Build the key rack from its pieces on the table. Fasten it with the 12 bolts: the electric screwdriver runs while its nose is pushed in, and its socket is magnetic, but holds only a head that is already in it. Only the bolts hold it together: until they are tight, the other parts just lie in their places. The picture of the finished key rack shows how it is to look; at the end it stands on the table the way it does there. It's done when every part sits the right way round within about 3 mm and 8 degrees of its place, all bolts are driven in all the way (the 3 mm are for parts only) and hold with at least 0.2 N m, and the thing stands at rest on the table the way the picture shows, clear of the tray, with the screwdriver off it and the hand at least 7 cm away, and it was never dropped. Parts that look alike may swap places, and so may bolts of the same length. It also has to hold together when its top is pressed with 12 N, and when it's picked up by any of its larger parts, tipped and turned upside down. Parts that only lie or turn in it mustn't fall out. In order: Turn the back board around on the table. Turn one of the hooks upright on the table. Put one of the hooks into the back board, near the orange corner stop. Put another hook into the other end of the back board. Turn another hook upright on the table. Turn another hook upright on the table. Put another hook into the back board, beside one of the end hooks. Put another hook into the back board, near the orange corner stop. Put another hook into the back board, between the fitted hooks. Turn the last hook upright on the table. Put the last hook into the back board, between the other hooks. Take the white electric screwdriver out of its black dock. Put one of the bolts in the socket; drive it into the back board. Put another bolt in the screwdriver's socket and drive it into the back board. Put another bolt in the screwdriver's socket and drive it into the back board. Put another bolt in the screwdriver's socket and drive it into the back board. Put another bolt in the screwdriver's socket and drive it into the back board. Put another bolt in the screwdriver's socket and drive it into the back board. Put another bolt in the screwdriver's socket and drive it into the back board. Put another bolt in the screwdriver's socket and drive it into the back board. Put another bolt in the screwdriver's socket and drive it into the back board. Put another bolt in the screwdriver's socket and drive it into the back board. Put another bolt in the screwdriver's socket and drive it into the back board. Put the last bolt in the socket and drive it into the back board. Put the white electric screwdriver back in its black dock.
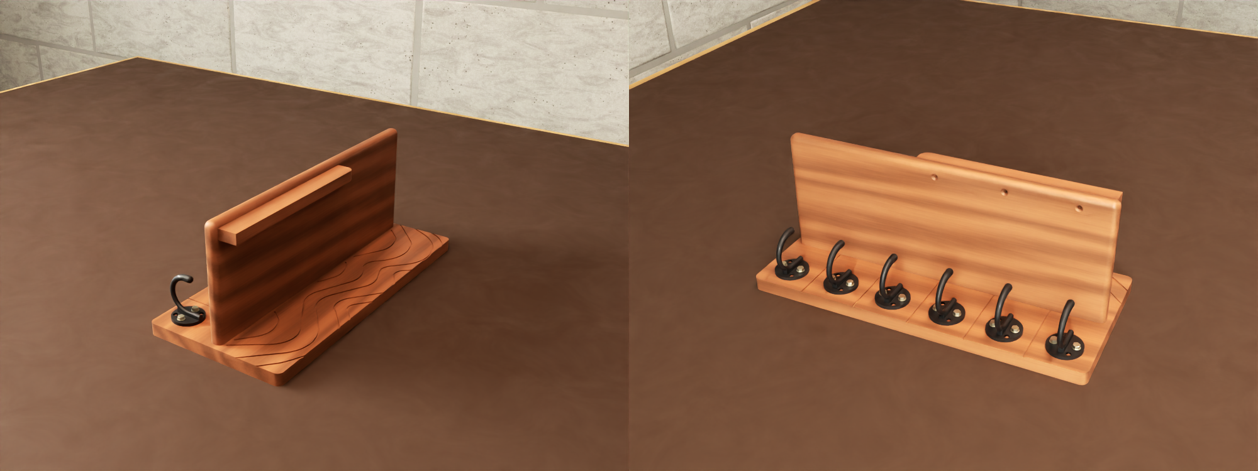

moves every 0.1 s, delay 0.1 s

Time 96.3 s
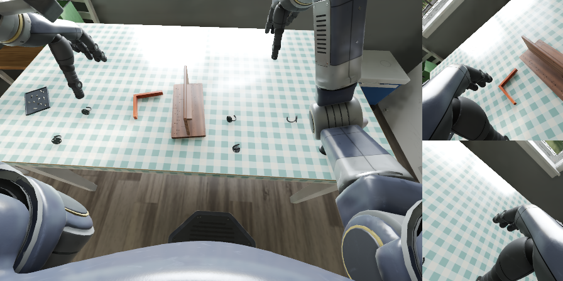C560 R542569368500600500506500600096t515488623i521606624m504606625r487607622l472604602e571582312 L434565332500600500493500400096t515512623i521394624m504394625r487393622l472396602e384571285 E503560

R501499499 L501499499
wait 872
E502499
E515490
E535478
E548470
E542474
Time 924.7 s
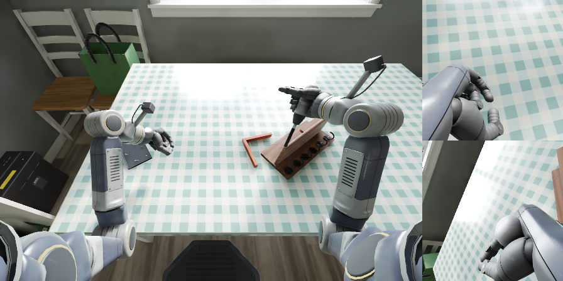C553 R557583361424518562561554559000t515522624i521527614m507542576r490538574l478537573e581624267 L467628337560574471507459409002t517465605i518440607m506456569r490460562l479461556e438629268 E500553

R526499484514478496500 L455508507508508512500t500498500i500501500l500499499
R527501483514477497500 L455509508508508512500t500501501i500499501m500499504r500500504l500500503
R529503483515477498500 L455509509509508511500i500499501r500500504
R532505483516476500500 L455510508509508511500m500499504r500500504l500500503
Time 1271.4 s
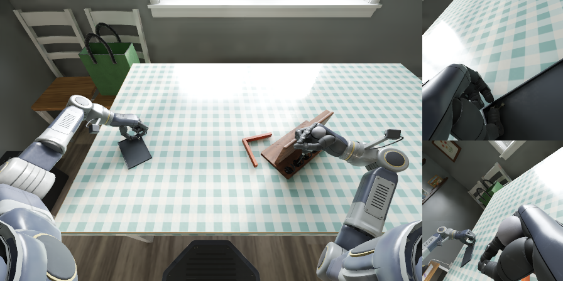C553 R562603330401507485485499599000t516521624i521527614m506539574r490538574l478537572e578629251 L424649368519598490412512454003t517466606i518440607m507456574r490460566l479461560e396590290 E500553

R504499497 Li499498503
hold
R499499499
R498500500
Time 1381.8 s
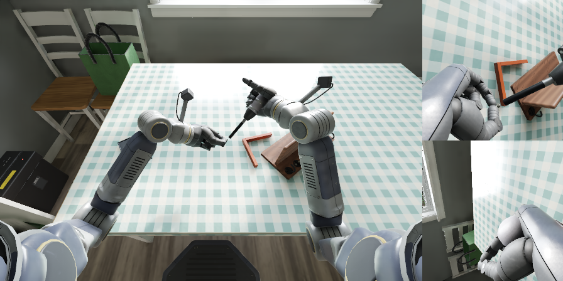C553 R529582367426482565532576557000t516522624i521527614m506539574r490538573l478537572e575626267 L513613334589537474503439421000t518462606i519449608m507456566r490459559l478459554e424622277 E500553

R496500495
R498500497
R499500498500500500500
R499500498i503486487
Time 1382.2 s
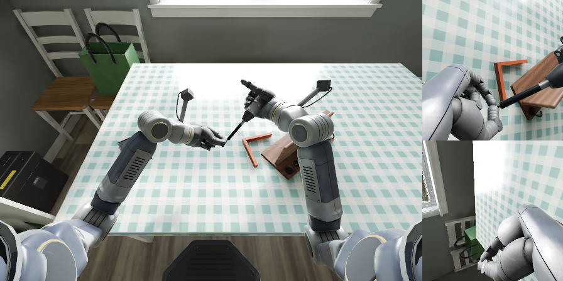C553 R527582366425479563529575560000t516522624i521527614m506539574r490538573l478537572e573627265 L513613334589537474503439421000t518462606i519449608m507456566r490459559l478459554e424622277 E500553

R498500499
R498500499
hold
R499499498
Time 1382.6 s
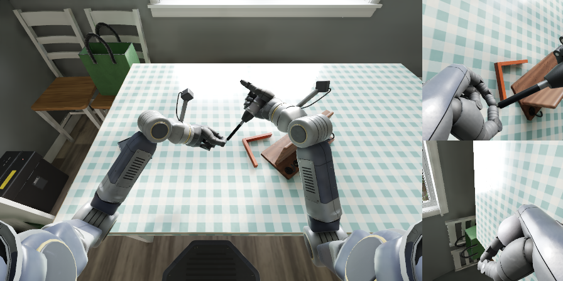C553 R527582366425479563529575560000t516522624i521527614m506539574r490538573l478537572e573628264 L513613334589537474503439421000t518462606i519449608m507456566r490459559l478459554e424622277 E500553

hold
hold
R500500498
hold
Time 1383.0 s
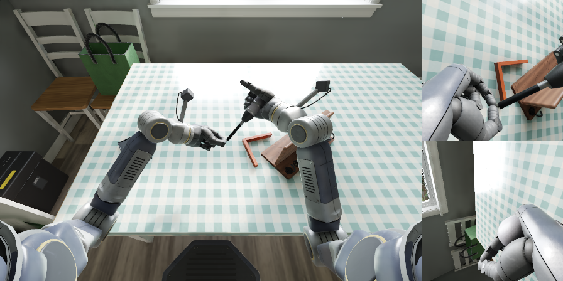C553 R527582366425479562529575560000t516522624i521527614m506539574r490538573l478537572e573628264 L513613334589537474503439421000t518462606i519449608m507456566r490459559l478459554e424622277 E500553

R499500499
R498500499
hold
R498499497
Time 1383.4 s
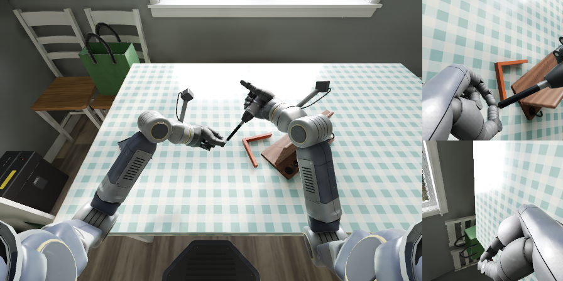C553 R527582366425479562529575560000t516522624i521527614m506539574r490538573l478537572e573628264 L513613334589537474503439421000t518462606i519449608m507456566r490459559l478459554e424622277 E500553

Re502500498
R498500497i503486488
R498501498
Ri503486487
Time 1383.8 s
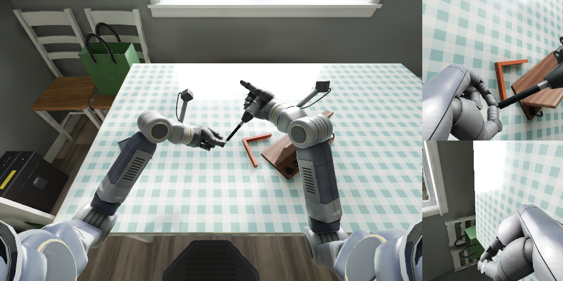C553 R527582365425479562529574560000t516522624i521527614m506539574r490538573l478537572e573628264 L513614334589537474503439421000t518462606i519449608m507456566r490459559l478459554e424622277 E500553

R498501498
hold
R499499499
R500498500
R501498500
